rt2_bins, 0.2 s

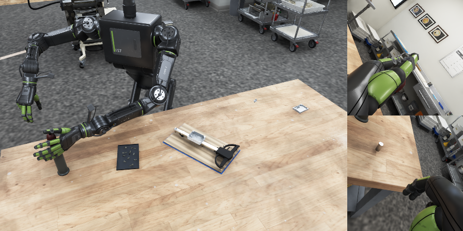R 496 -323 86, 0 -2 -100, 98 20 0, 84, tips 15 -3 124, 24 97 125, 6 96 125, -10 40 66, -21 39 59. L 702 -84 189, 32 -94 9, -95 -32 -4, 33, tips 69 -88 87, 32 -131 110, 6 -141 114, -21 -133 109, -46 -112 94. Base. Camera 1300 619 907, -75 -23 -62, -30 96 1

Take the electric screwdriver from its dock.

0 128 128 128 128 128 128 31 128 128 128 128 128 128 128 128 128 128 128 128 128 128 128 127 124 128 128 128 128 167 128 128 128 128 128 128 128 128 128 128 128 128 128 128 128 128 128 128
